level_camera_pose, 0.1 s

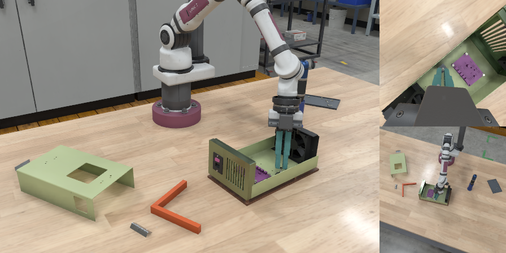R 234 532 868, -3 97 -25, -99 1 17, 6. Camera 583, 0 44 90, 100 0 0
R559633467497597475401501517006

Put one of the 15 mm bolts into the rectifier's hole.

R559633467498597475401502516000
